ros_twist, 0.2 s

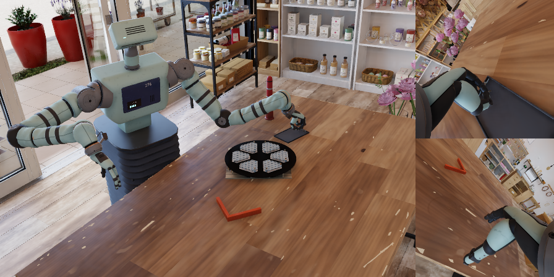R 454 -319 149, 1 0 -100, 98 17 1, 81, tips 13 -11 103, 18 87 105, 3 89 105. L 464 631 22, -3 -2 -100, -25 -97 3, 0, tips 15 -34 90, 16 -45 91, 6 -37 57. Base. Camera 1752 -718 1007, -74 47 -48, 57 82 -7

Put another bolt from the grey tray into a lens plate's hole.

right_twist: {linear: {x: 0.000, y: 0.000, z: 0.000}, angular: {x: 0.00, y: 0.00, z: 0.00}}
right_gripper: {position: 0.081}
right_thumb: {thumb_x: 0.000, thumb_y: 0.000, thumb_z: 0.000}
right_index: {index_x: 0.000, index_y: 0.000, index_z: 0.000}
right_middle: {middle_x: 0.000, middle_y: 0.000, middle_z: 0.000}
left_twist: {linear: {x: 0.001, y: 0.000, z: 0.007}, angular: {x: 0.02, y: 0.17, z: -0.31}}
left_gripper: {position: 0.000}
left_thumb: {thumb_x: 0.000, thumb_y: 0.000, thumb_z: 0.000}
left_index: {index_x: 0.000, index_y: 0.000, index_z: 0.000}
left_middle: {middle_x: 0.000, middle_y: 0.000, middle_z: 0.000}
cmd_vel: {linear: {x: 0.000, y: 0.000}, angular: {z: 0.00}}
